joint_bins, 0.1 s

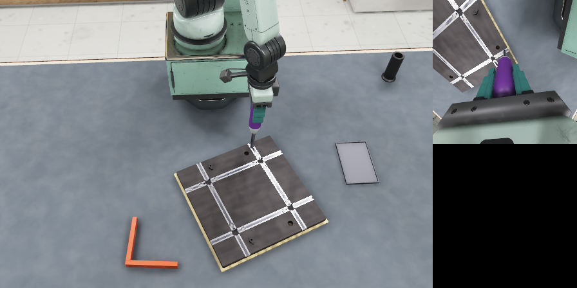R joints -22 22 8 141 -10 17 -53, 263 117 182, 0 0 -100, -100 -4 0, 34. Camera 1001 -31 1071, -58 3 -81, 5 100 0

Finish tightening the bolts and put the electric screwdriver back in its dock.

128 128 128 128 128 128 128 66
